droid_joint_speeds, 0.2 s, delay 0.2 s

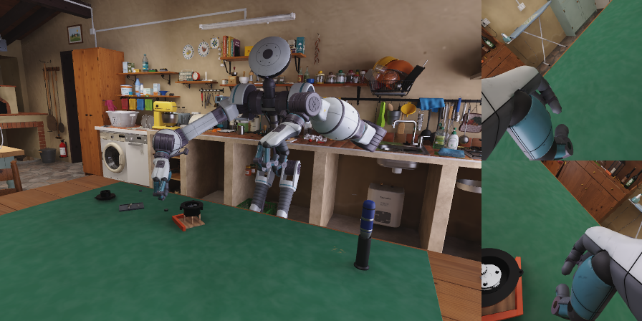R joints 74 37 -53 89 52 -62 12, 838 -153 120, 1 0 -100, 88 47 0, 8, tips 24 37 133, 26 78 135, 8 54 92. L joints 85 52 -48 91 70 -71 4, 830 329 304, 0 0 -100, -91 42 0, 11, tips 24 -35 133, 26 -81 135, 8 -54 93. Torso joints 480. Base. Camera 1669 665 531, -86 -46 -21, -48 88 2

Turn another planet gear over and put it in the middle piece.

[-0.17, 0.23, 0.05, -0.07, 0.21, 0.24, -0.32, 0.91, 0.000, 0.000, 0.000, 0.000, 0.000, 0.000, 0.000, 0.000, 0.000, 0.00, 0.00, 0.00, 0.00, 0.00, 0.00, 0.00, 0.90, 0.000, 0.000, 0.000, 0.000, 0.000, 0.000, 0.000, 0.000, 0.000, -0.001, 0.000, 0.000, 0.00]
